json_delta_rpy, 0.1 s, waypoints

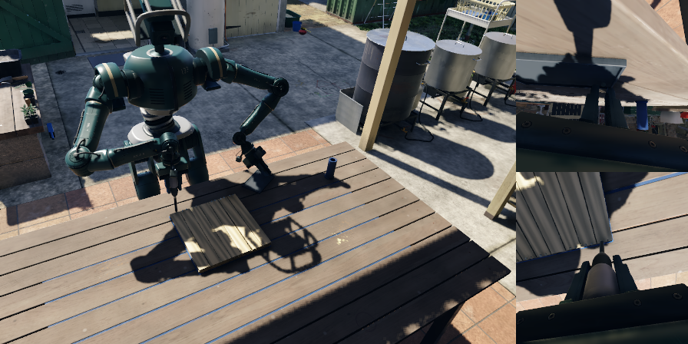R 369 -117 150, 1 0 -100, -7 -100 0, 34. L 330 357 24, 68 36 -64, -37 92 13, 11. Base. Camera 1442 -494 1104, -64 46 -61, 54 84 6

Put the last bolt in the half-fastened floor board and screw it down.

{"right": {"position": {"x": -2.8, "y": -0.6, "z": -2.0}, "rotation": {"roll": 0.2, "pitch": 0.1, "yaw": 0.5}, "grip": 0.22}, "left": {"position": {"x": 0.1, "y": 0.0, "z": -0.1}, "rotation": {"roll": -0.6, "pitch": 0.0, "yaw": 0.0}}, "base": {"forward": -0.3, "left": 0.4, "turn_left": 0.0}}
